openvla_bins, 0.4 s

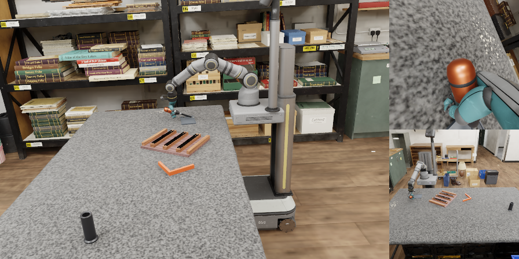R -140 -86 2219, 28 96 -3, -26 11 96, 0, tips 13 33 102, 17 39 104, 3 36 101. Base. Camera 743, -6 -93 -36

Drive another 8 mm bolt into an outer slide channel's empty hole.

112 113 140 110 135 129 0 128 128 128 128 128 128 128 128 128 128 128 128
